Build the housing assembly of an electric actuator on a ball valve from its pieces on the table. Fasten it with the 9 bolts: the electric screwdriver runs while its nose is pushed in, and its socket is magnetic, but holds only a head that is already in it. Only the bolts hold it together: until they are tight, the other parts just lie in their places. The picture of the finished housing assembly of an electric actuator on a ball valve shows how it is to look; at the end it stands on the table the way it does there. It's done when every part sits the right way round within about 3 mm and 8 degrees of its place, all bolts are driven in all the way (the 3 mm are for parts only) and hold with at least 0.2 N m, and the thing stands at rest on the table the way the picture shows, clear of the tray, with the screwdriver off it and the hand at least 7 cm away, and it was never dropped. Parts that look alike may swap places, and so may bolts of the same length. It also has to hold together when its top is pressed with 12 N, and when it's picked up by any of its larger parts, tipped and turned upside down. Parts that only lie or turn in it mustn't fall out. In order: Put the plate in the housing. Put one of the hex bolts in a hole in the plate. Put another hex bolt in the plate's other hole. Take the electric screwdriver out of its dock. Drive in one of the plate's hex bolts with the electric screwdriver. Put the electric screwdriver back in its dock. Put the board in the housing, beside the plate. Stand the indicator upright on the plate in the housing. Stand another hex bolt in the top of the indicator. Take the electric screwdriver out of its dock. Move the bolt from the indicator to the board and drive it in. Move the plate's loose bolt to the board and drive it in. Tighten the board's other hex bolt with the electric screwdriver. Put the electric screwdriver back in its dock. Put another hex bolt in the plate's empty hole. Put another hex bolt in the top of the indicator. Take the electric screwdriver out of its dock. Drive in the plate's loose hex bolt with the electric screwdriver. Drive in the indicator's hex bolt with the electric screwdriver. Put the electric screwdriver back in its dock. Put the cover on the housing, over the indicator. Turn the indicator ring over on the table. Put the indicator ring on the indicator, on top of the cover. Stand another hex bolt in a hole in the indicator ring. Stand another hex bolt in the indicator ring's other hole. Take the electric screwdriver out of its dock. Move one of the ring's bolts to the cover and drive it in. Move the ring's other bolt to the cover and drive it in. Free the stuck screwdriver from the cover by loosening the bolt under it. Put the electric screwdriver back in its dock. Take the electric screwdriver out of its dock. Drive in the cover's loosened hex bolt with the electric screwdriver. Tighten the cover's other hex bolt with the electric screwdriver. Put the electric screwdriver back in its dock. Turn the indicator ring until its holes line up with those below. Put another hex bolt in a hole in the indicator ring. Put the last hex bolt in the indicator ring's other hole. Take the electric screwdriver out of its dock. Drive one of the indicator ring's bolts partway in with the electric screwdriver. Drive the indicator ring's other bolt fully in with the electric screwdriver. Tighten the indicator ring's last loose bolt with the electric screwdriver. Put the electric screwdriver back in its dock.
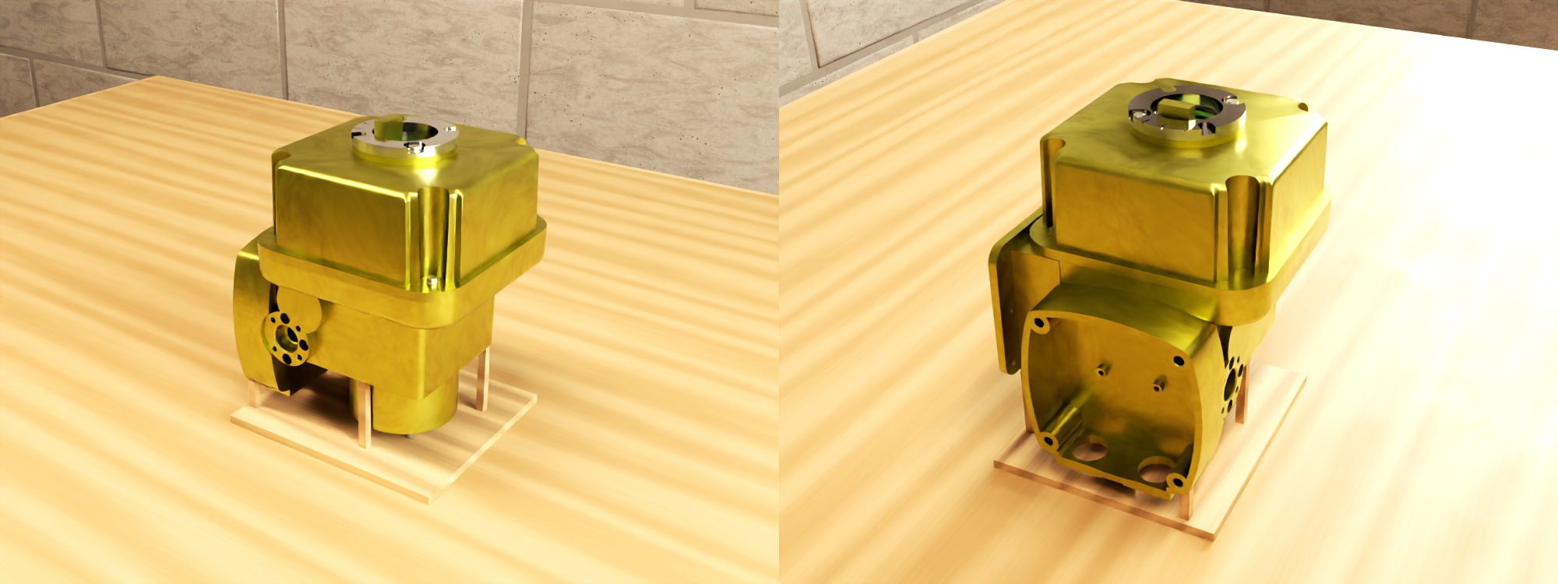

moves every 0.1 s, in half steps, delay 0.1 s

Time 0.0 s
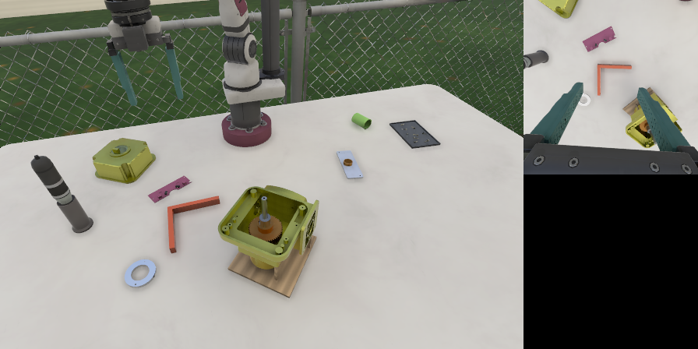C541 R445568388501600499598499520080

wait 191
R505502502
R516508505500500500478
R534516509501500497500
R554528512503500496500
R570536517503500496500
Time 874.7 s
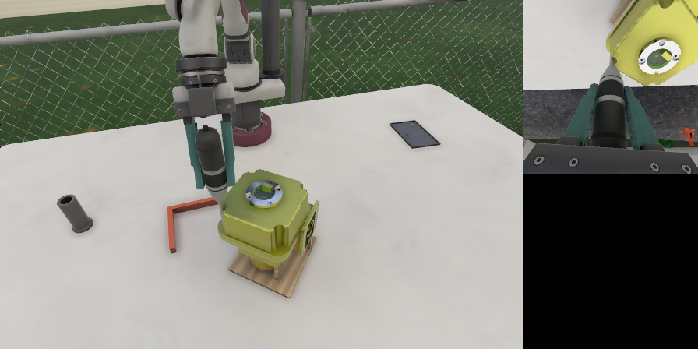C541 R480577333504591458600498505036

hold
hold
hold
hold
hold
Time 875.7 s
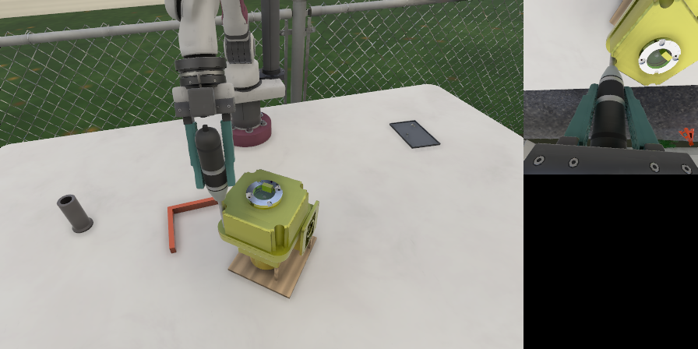C541 R480577333504591458600498505036

hold
hold
hold
hold
hold
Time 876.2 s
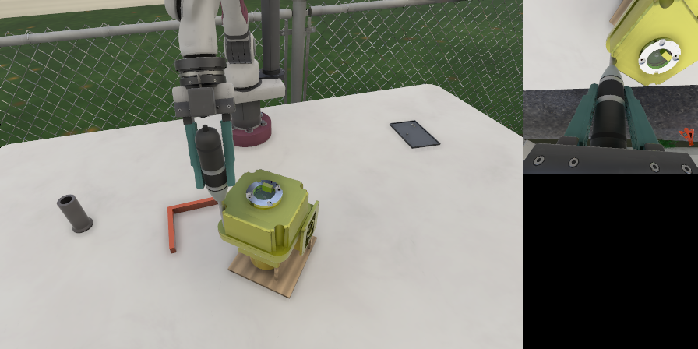C541 R480577333504591458600498505036

hold
hold
hold
hold
hold
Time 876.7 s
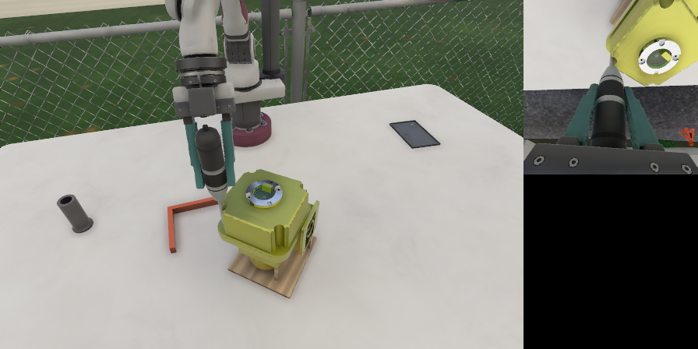C541 R480577333504591458600498505036

hold
hold
hold
hold
hold
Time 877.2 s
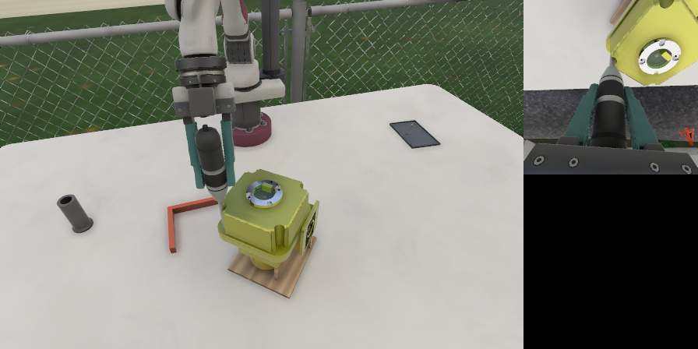C541 R480577333504591458600498505036

hold
hold
hold
hold
hold
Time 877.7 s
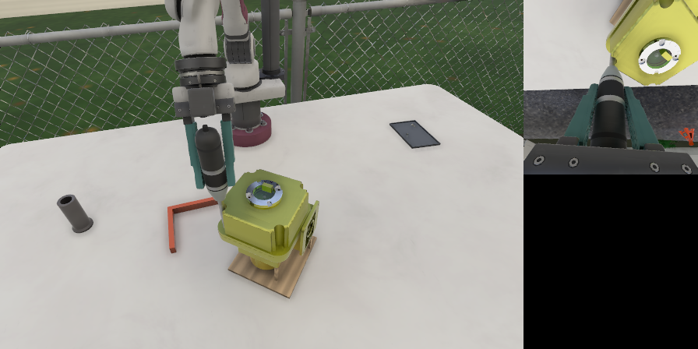C541 R480577333504591458600498505036

hold
hold
hold
hold
hold
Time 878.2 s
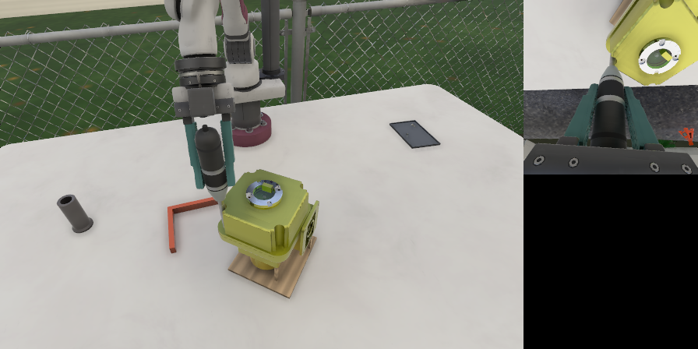C541 R480577333504591458600498505036

hold
hold
hold
hold
hold
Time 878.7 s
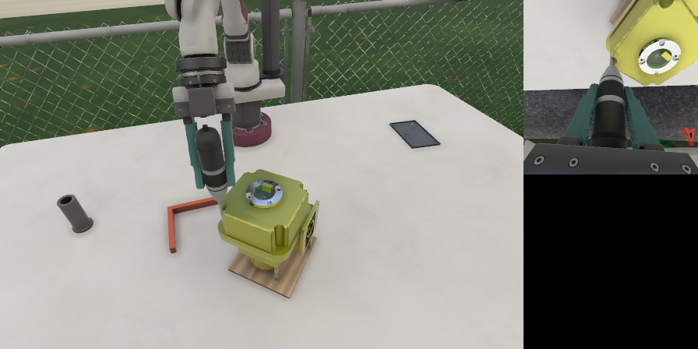C541 R480577333504591458600498505036

hold
hold
hold
hold
hold
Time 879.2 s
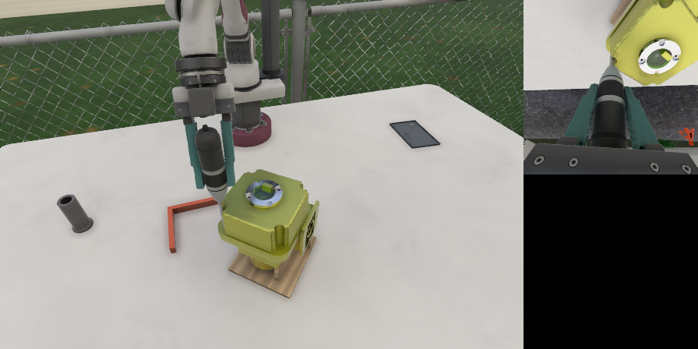C541 R480577333504591458600498505036

hold
hold
hold
hold
hold
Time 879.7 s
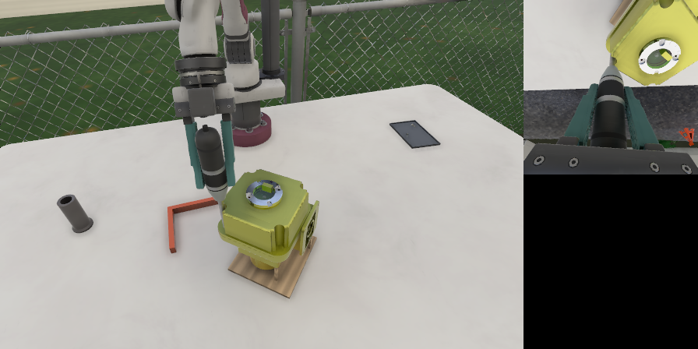C541 R480577333504591458600498505036

hold
hold
hold
hold
hold
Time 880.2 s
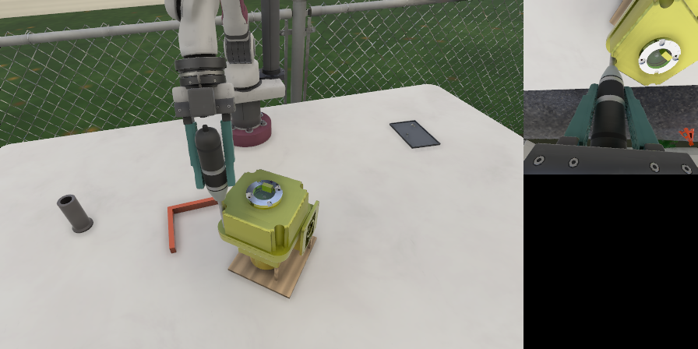C541 R480577333504591458600498505036

hold
hold
hold
R501494502
hold
